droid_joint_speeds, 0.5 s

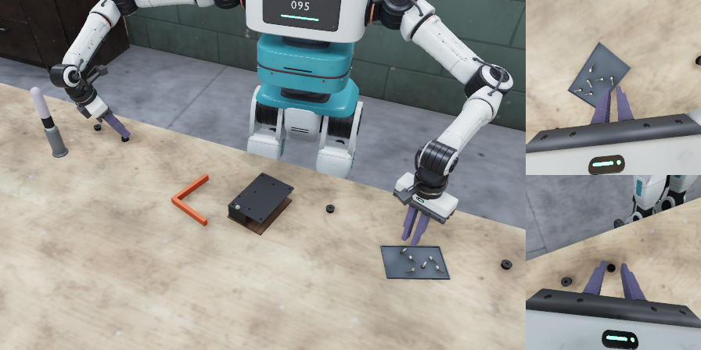R joints 64 79 -86 75 -76 90 -150, 309 -516 42, -34 25 -91, 60 80 0, 36. L joints 54 55 -60 85 -109 88 -4, 491 381 42, 0 0 -100, -47 -88 0, 14. Torso joints 358. Base. Camera 1271 244 918, -70 -22 -68, -29 96 -1

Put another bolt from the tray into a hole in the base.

[0.00, 0.00, 0.00, 0.01, 0.00, 0.00, 0.00, 0.72, 0.08, -0.26, -0.05, -0.34, -0.08, -0.03, -0.12, 0.89, 0.000, 0.000, 0.000, 0.000]
